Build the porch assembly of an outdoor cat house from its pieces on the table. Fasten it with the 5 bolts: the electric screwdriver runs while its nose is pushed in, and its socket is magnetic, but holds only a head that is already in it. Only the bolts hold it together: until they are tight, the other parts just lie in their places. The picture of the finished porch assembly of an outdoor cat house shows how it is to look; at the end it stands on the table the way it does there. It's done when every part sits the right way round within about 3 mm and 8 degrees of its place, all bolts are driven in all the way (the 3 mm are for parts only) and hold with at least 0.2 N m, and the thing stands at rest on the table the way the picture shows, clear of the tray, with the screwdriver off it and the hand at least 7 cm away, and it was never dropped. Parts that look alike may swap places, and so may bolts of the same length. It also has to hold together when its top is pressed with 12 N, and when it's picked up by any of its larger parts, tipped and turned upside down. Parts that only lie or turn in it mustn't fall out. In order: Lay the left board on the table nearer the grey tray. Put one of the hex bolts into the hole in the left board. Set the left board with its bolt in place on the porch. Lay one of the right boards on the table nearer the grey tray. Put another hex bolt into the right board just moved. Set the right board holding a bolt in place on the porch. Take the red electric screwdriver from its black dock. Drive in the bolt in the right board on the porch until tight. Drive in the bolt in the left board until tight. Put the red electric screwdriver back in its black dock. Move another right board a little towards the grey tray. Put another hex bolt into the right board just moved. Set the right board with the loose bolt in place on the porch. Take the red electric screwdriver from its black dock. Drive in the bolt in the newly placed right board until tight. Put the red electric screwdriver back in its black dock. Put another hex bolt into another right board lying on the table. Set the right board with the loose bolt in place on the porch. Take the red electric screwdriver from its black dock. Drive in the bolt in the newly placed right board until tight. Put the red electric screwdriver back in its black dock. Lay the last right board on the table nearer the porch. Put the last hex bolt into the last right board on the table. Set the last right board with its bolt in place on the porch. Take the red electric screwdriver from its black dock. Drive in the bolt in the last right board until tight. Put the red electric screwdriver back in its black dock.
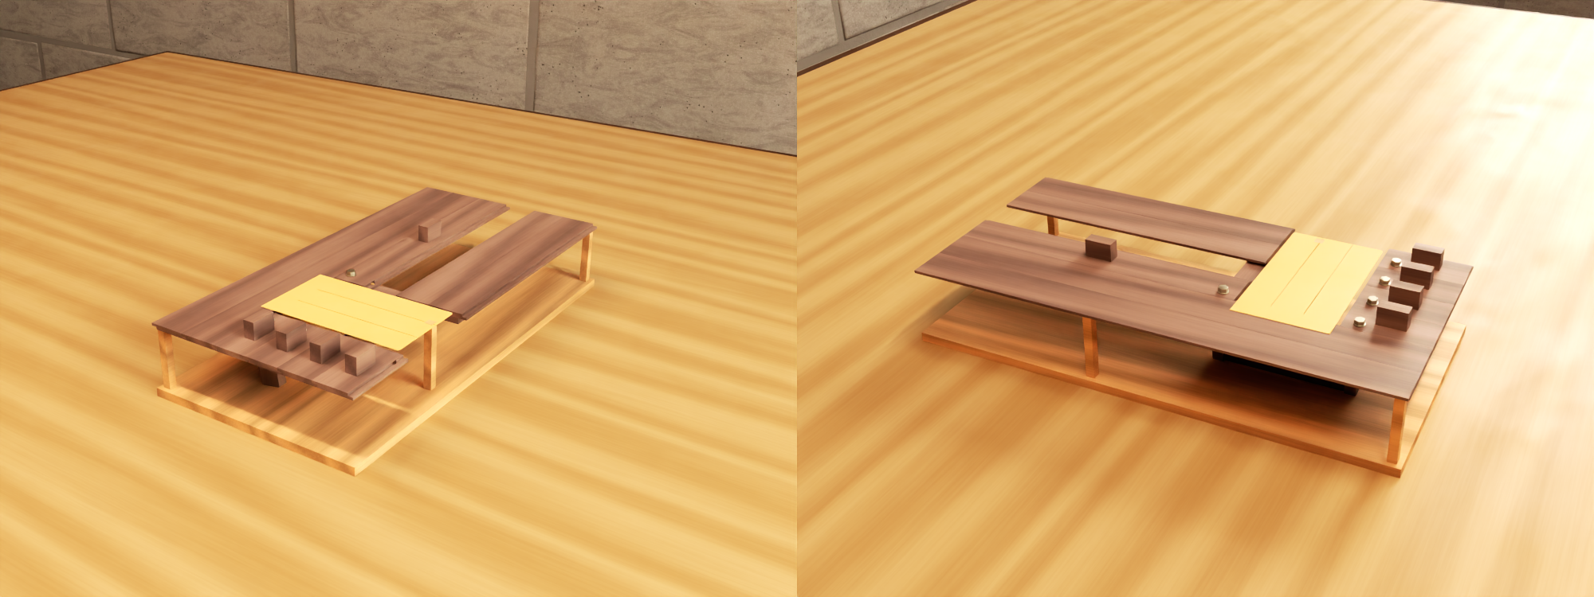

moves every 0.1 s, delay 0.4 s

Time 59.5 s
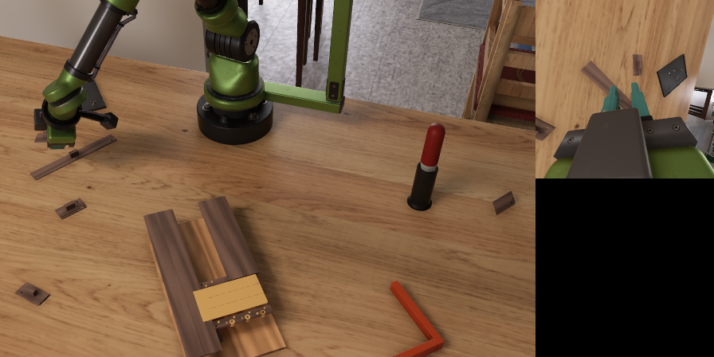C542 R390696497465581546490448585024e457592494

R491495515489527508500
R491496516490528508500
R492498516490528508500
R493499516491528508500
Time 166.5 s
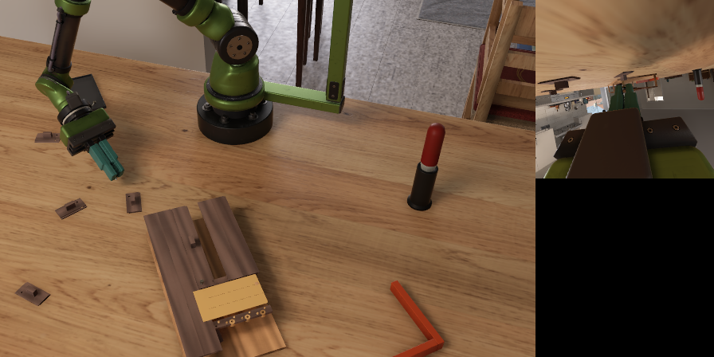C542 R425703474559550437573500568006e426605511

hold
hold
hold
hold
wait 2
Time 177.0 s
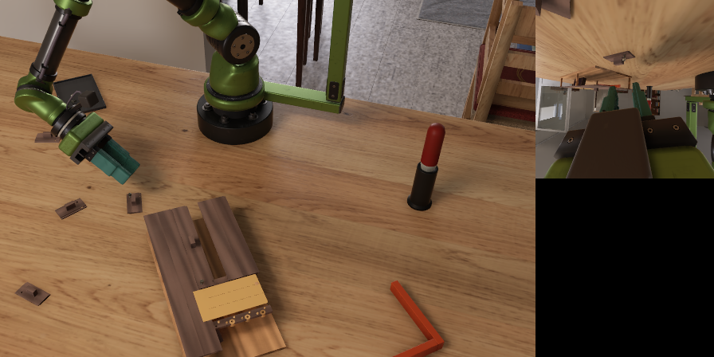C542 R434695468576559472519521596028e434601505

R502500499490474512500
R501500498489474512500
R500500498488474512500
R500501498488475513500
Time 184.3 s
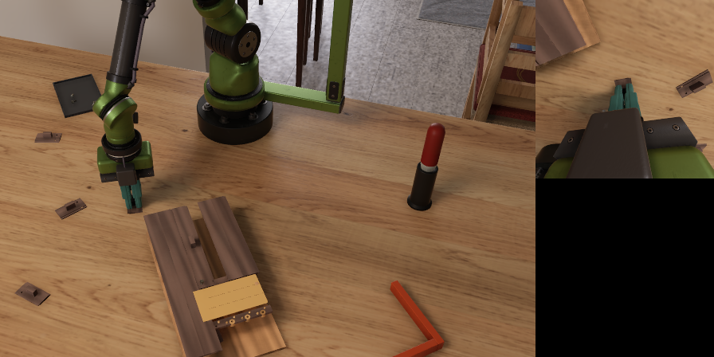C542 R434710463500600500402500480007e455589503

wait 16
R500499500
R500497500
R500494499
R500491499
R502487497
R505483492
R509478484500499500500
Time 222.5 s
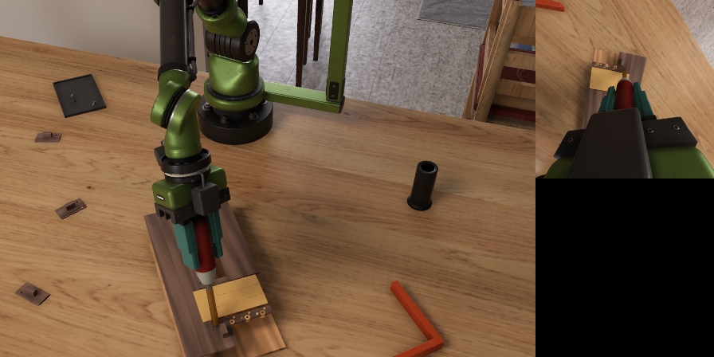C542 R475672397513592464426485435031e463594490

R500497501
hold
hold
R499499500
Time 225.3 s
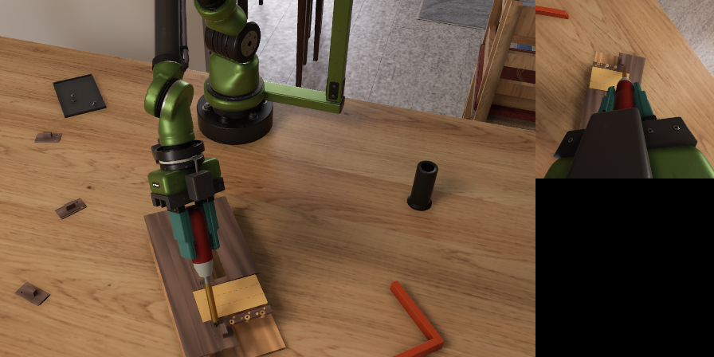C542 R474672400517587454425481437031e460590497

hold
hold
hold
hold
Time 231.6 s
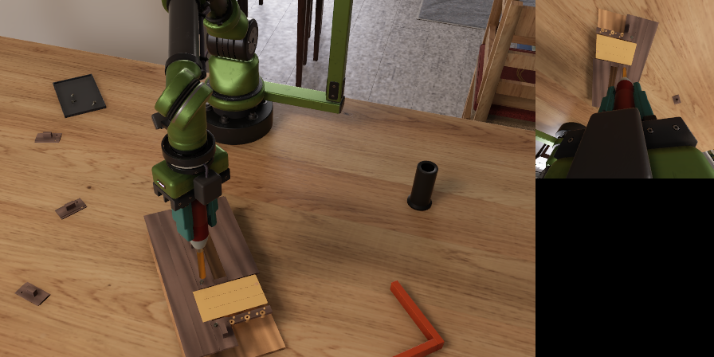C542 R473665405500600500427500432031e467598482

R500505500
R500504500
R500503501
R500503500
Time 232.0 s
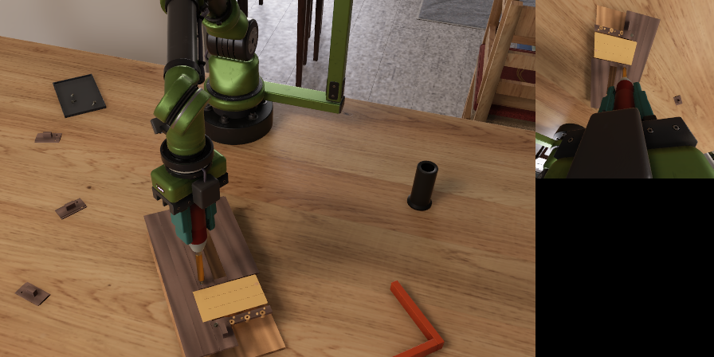C542 R472668406500600501427500432031e467598483

R499503500
R499504500
R498504500
R499504500
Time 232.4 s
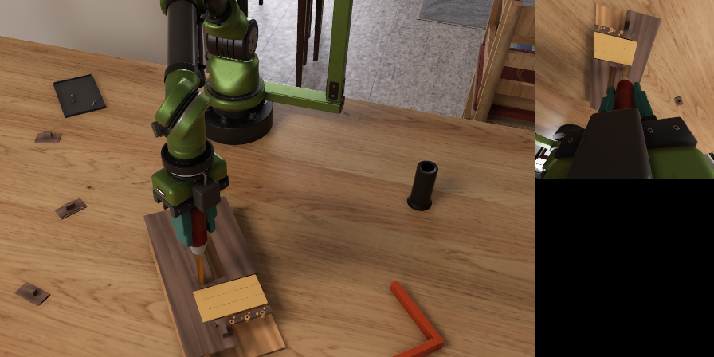C542 R472669406500600500427500432031e467598482

R499505500
R499506500
R500505500
R500505500
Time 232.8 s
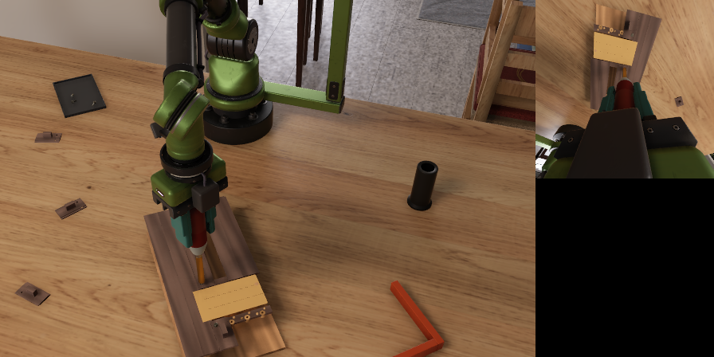C542 R472669406500600501427501432031e466598482

R500505500
hold
hold
hold
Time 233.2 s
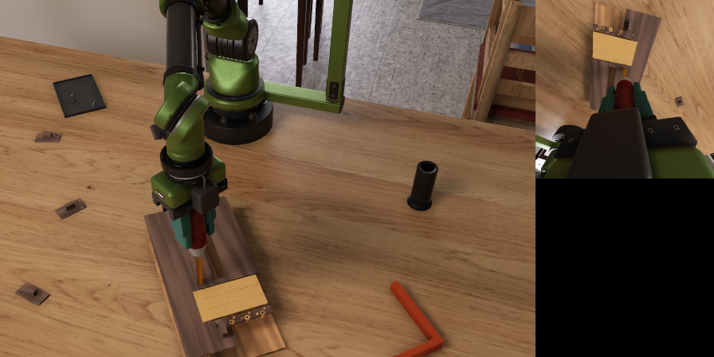C542 R472670406500600501427500432031e466598482

R500505500
hold
hold
hold
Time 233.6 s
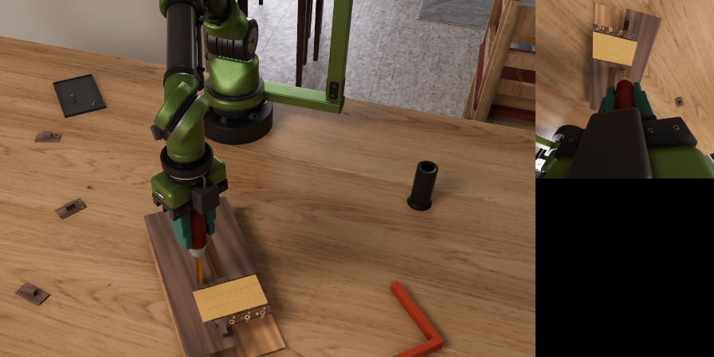C542 R472670406500600501427500432031e466598482

hold
hold
hold
R500505500
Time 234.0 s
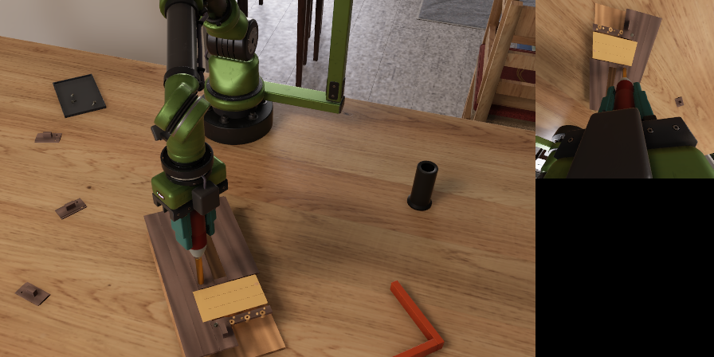C542 R472670406500600501427500432031e466598482

hold
hold
hold
hold
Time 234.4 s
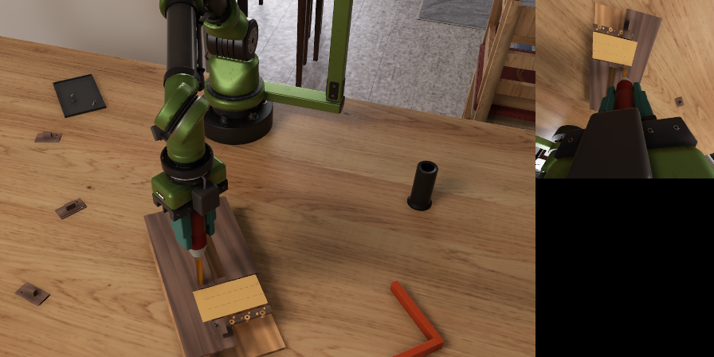C542 R472671406500600501427500432031e466598482

hold
hold
R500505500
hold
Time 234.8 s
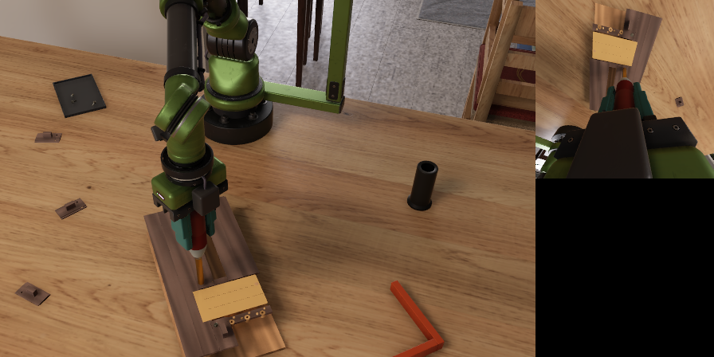C542 R472671406500600501427500432031e466598482

hold
hold
hold
hold
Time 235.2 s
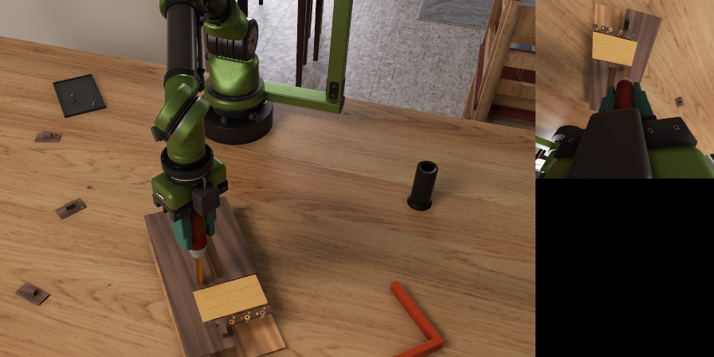C542 R472671406500600501427500432031e466598482

hold
R500505500
hold
hold
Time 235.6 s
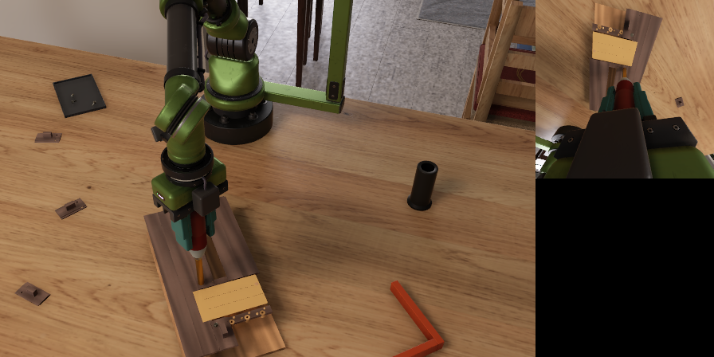C542 R472671406500600501427500432031e466598482

hold
hold
hold
hold
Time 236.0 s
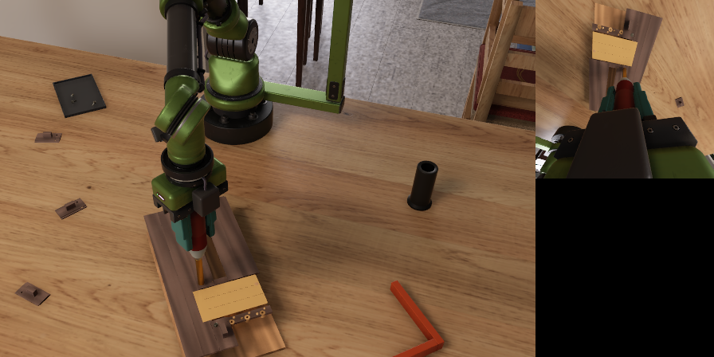C542 R472671406500600501427500432031e466598482

hold
R500505500
hold
R500504500500501500500
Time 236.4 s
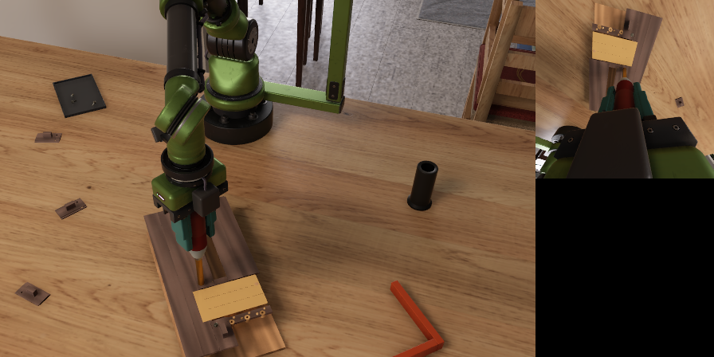C542 R472671406500600501427500432031e466599482

hold
hold
hold
R500503500
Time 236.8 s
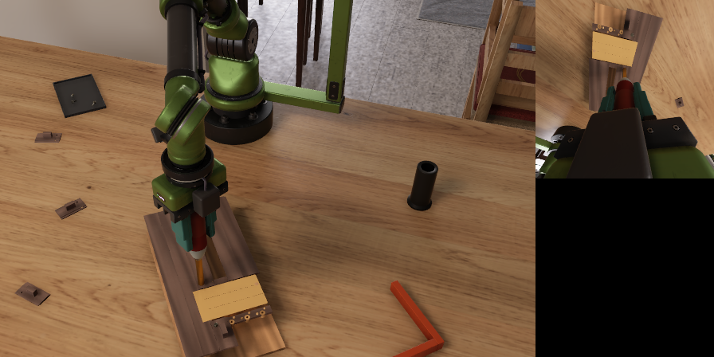C542 R472671406500600501427500432031e466599482

R500501500
R501499501500500501500
R503498501499500503500
R506498502498500506500
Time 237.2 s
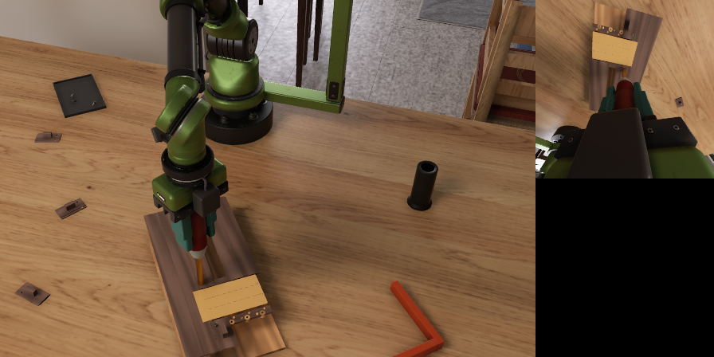C542 R472671406499600501427500432031e466599482

R509499503497500509500
R510499504496500510500
R510500504496500510500
R510500504496500511500
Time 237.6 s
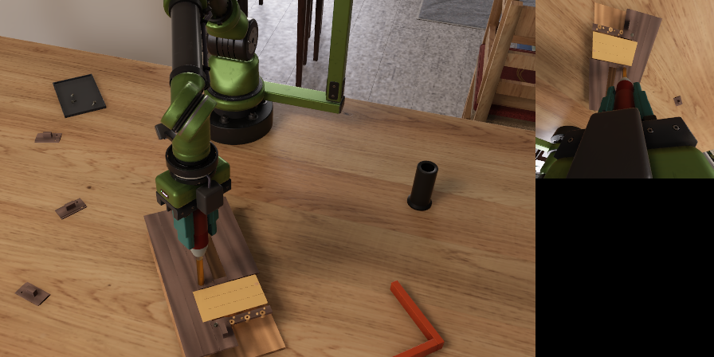C542 R473670407495600499427496432031e468597483

R511501504496500511500
R511502504496500511500
R511503503496500511500
R511503503496500510500
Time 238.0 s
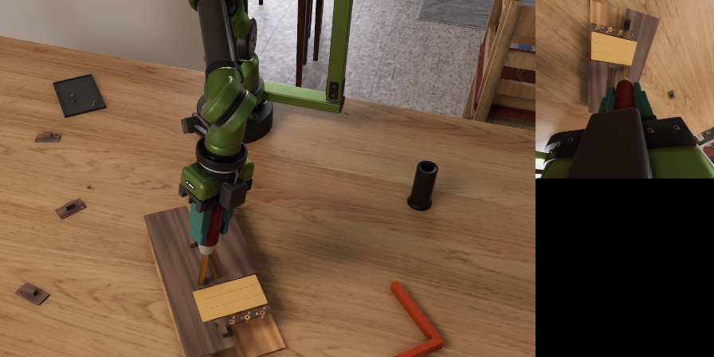C542 R477671408481598494429482432031e473595485

R510503504496500510500
R509502504496500509500
R507500503497500507500
R504498502499500505500
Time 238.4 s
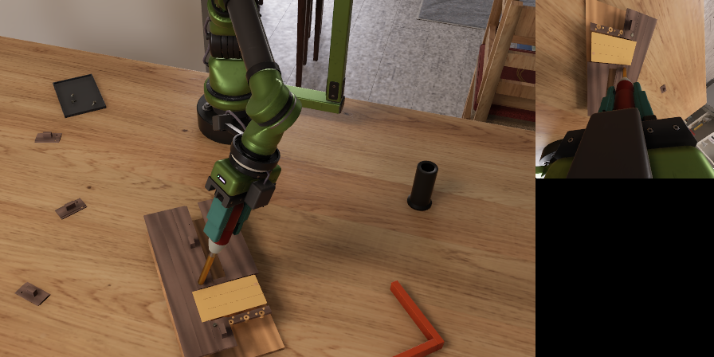C542 R481672410464593488433466434031e479593487

R502497501
R501497500
hold
hold
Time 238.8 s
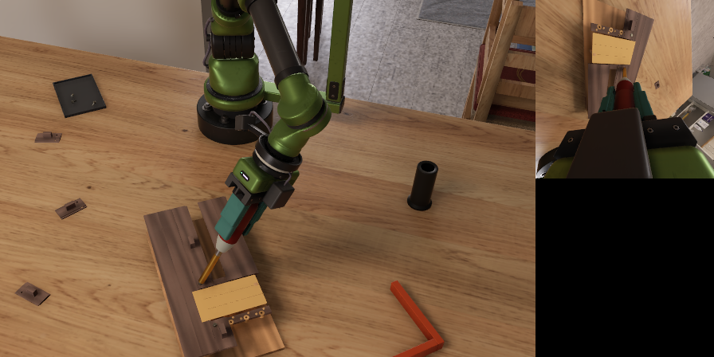C542 R485673411454587483438455436031e484593488

hold
hold
hold
hold
hold
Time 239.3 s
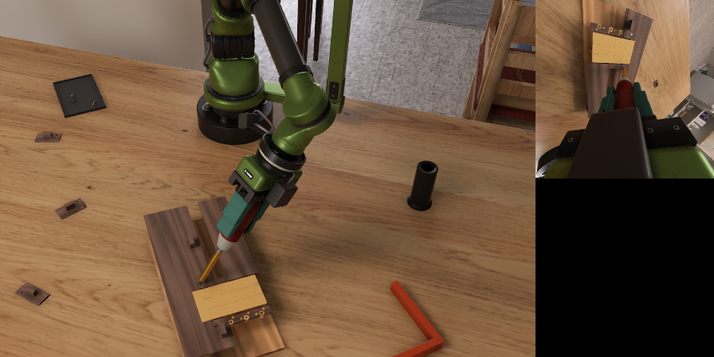C542 R485672411453587484438454436031e485593488

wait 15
R500499500
R500497500
R500494500
R501490501
R504488502499500499500
R513486507499500498500
R522486513499499496500
R532487519499499494500
R538489524498499492500
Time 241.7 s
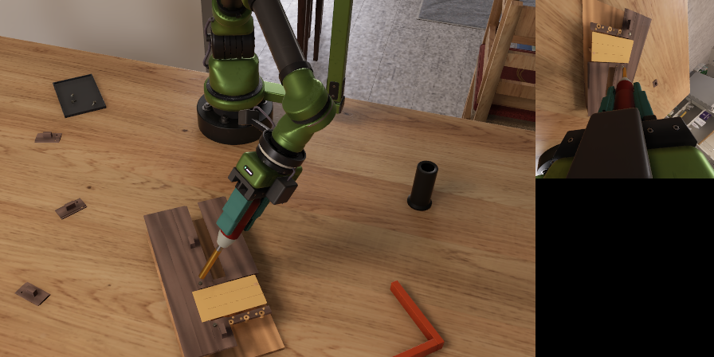C542 R485670412453587484438454436031e485592489

R543489527499499491500
R544489527500499491500
R545489527501499491500
R545489527501499491500
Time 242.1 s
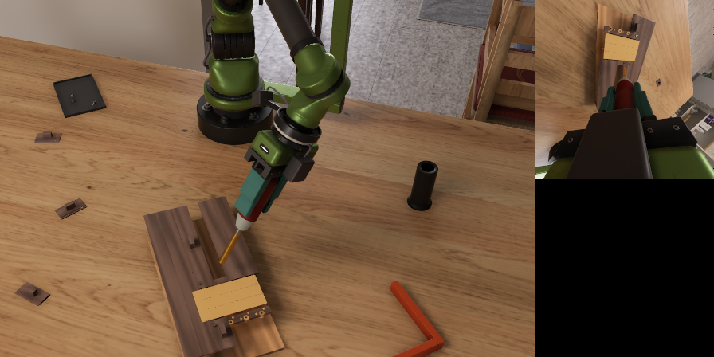C542 R496664418460590481435458436031e486588497

R545489527501500491500
R545489528502500492500
R545488528503499492500
R544488527504499493500
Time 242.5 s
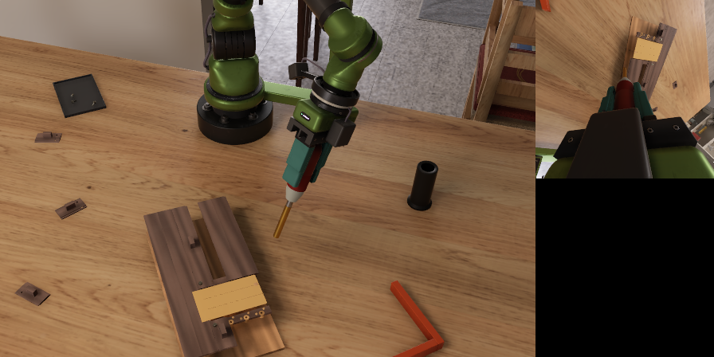C542 R513660428471594480432465435031e487586502

R544489528505500493500
R544489529505500493500
R544489529505500494500
R544489528505500495500
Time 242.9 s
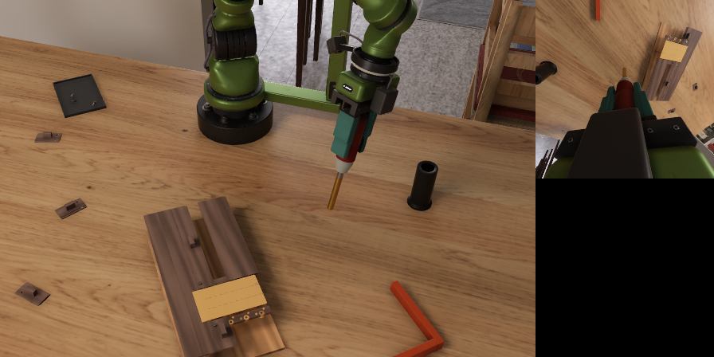C542 R532655441483597483429476434031e490584506

R543490528506500496500
R541491527506500496500
R534497522505500496500
R526505517504500497500
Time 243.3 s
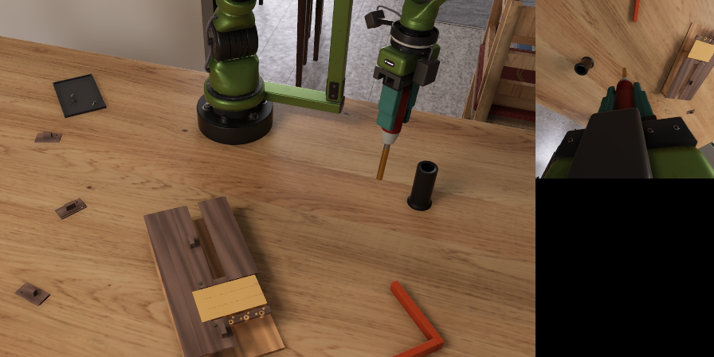C542 R551650453492599490427488433031e494585505

R516516511
R508524506e502504492
R502530502501500500500
R500532499
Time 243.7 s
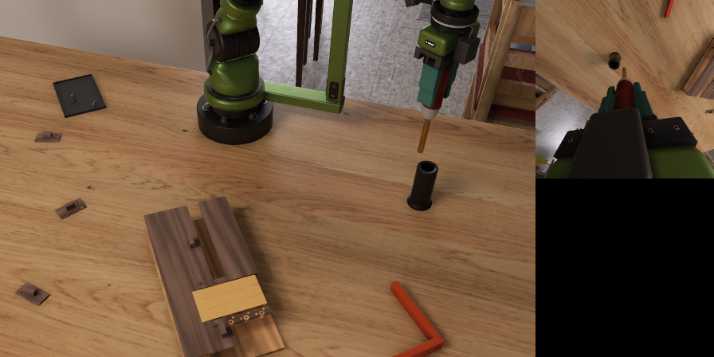C542 R568647464498600498427497432031e501588502

R500533500
R500531499
R499529500
R499527500
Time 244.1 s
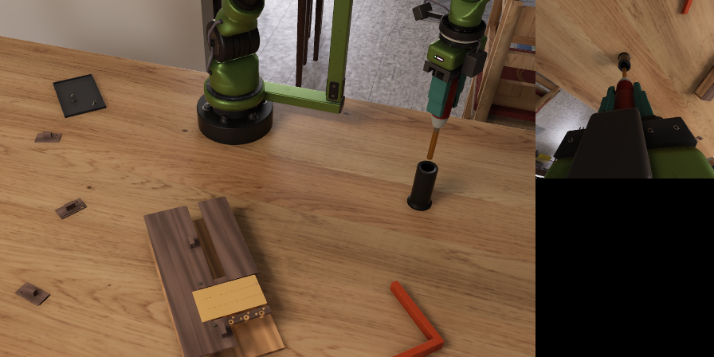C542 R573657467499600501427499432031e503591499

R499524500
R500521500
R500515500
R500511500
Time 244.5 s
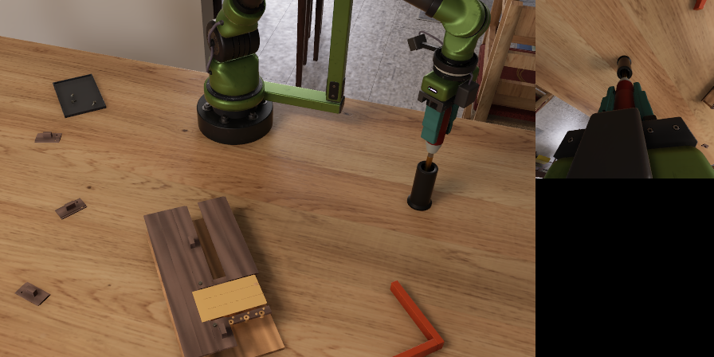C542 R573672467499600501427500432031e504593495

R500506500
R500504500
R500502500500500500500
hold
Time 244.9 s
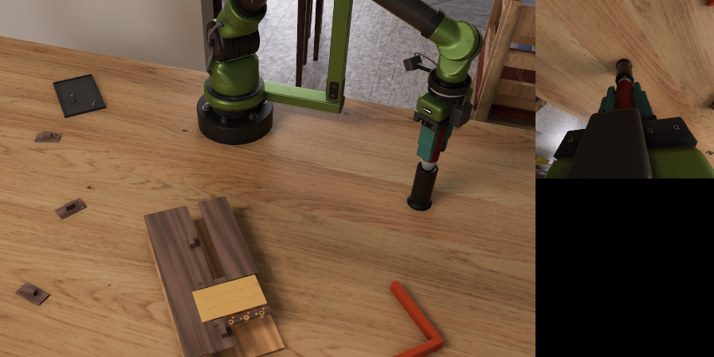C542 R573680467499600501427500432031e506595493

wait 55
R500502500500500500527
hold
hold
hold
hold
hold
hold
hold
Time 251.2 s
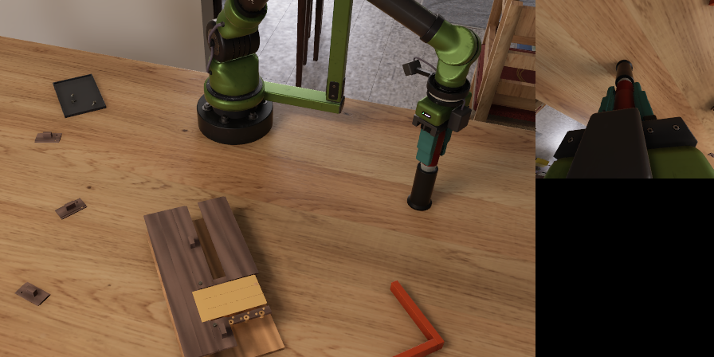C542 R573682467499600501426500432031e506595493

R500499500
R500495500
R500488500
R500477500
R500467500
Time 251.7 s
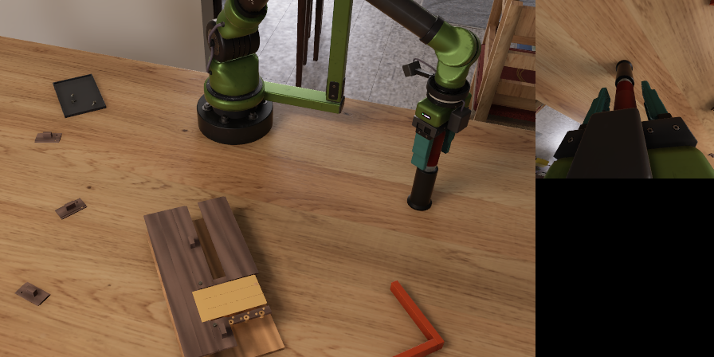C542 R573682467499600501426500432058e506595492

R500461500
R499458499
R495461498500502500500
R490468496500505500470
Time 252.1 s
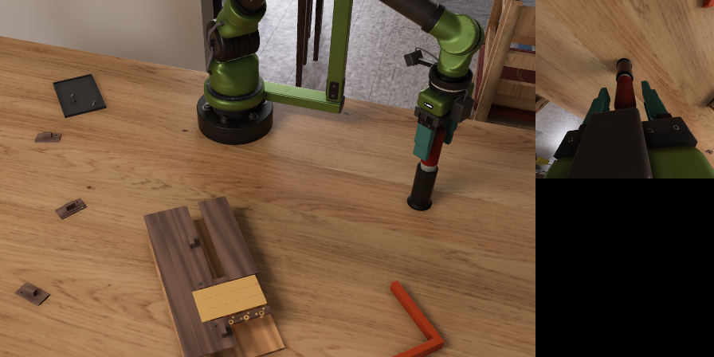C542 R573673467499600501426500432058e504593495

R480481493500510500500
R469493490500514500500
R460504487500518500500
R454511485500521501500
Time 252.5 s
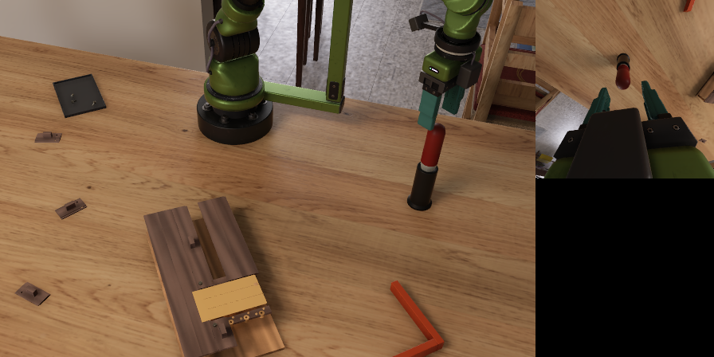C542 R571658467500600501425500434058e502590499

R452513484500522501500
R453513484500522500500
R453513485500522500500
R453513485500522500500
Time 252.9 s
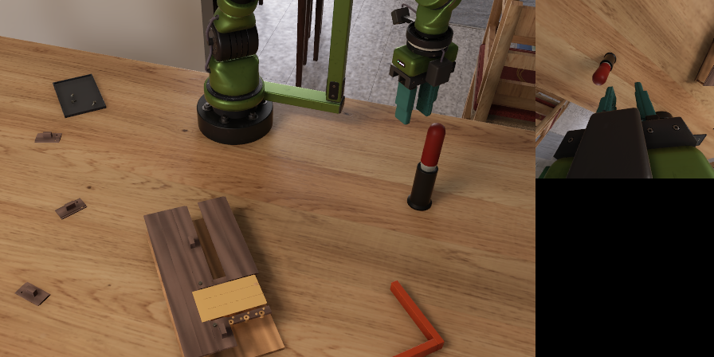C542 R557656462500600501412500453029e495586504

R453513485500522501500
R453513484500522501500
R453513484500522500500
R453513485500522500500
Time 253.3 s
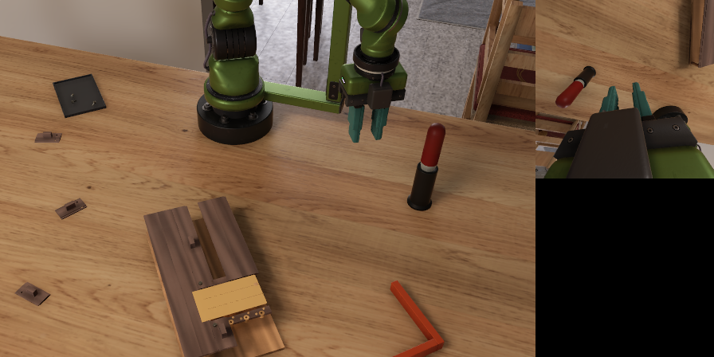C542 R534663454500600501401500488028e487582511

R452512485500522500500
R452513485500522501500
R452513485500522501500
R452513485500522500500
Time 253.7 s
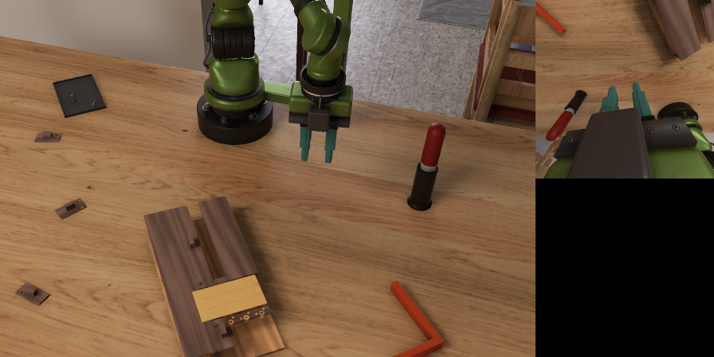C542 R516668448500600501401500517028e484582513

R453512485500522500500
R453512485500522501500
R453513485500522501500
R453513485499522500500
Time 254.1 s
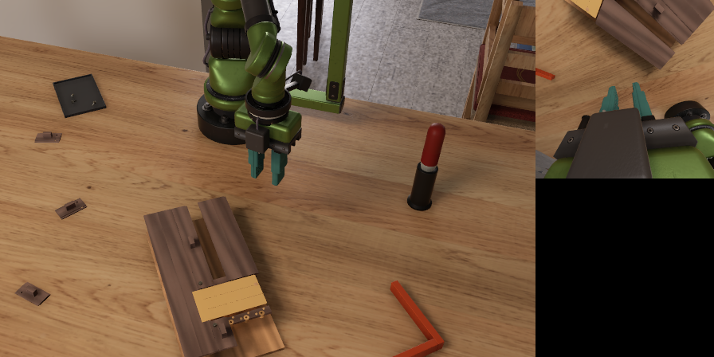C542 R496673442500600501413500549028e481582510

R453513485499522500500
R453513485500522501500
R453514485500522501500
R453514485500522500500
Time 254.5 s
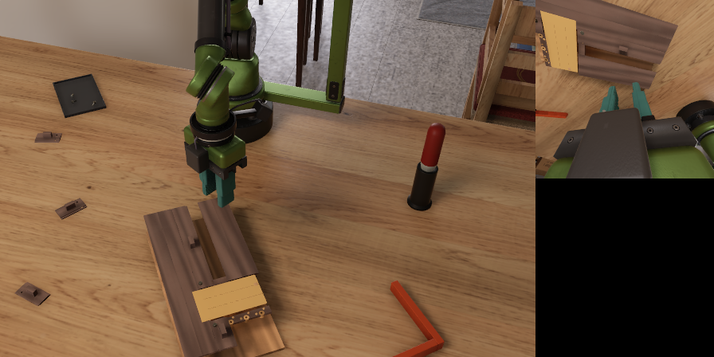C542 R473680434501600501437500577028e475585502

R453513485499522500500
R453513485499522501500
R453513484500522501500
R453514484500522500500
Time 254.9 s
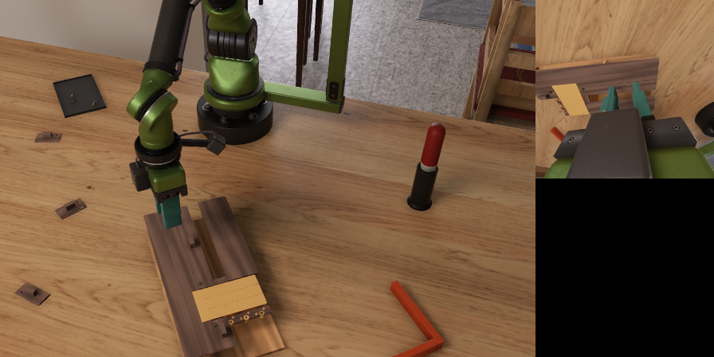C542 R455685428500600501461499592028e471589495

R453514484499522500500
R453513484499522500500
R453513484500522501500
R453513484500521501500
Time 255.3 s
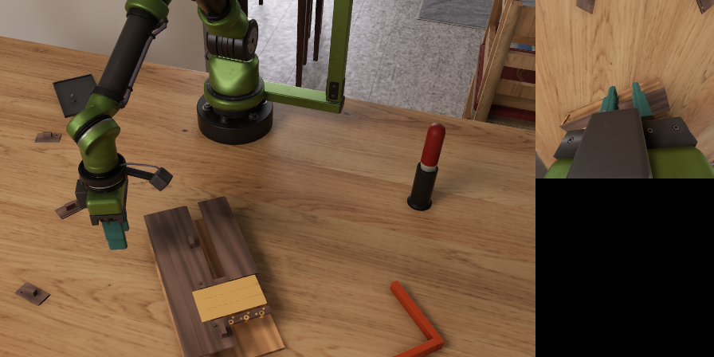C542 R432691421501600501498499600028e462599483

R457514486499519500500
R464514489499516500500
R475514492499512501500
R484513495500507501500
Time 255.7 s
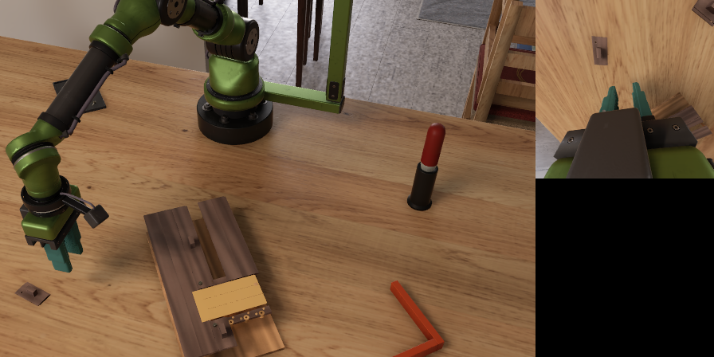C542 R414696414500600501527499596028e455609476

R493510497500503500500
R498506499
R500503499
hold
